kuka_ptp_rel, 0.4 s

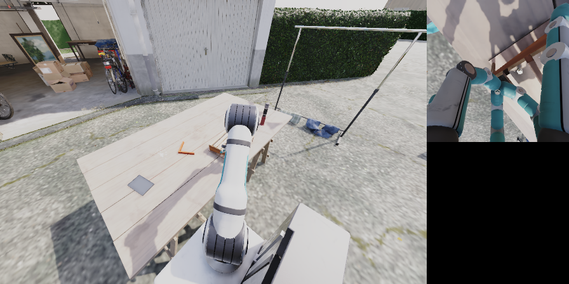R joints 60 42 91 0 47 24, 358 -504 839, 0 1 -100, 11 -99 -1, 0, tips 0 -7 132, 99 -32 141, 6 5 132, -6 6 132, -98 -32 141. Torso joints 637. Base. Head -48 41. Camera -1 121 1592, 51 -55 -66, -74 -68 0

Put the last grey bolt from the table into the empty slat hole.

PTP_REL {A1 0.01, A2 0.09, A3 0.06, A4 0.00, A5 -0.15, A6 -0.01}
GRIP(0.3)
SET_middle({middle_x 1.5, middle_y 0.1, middle_z 1.2})
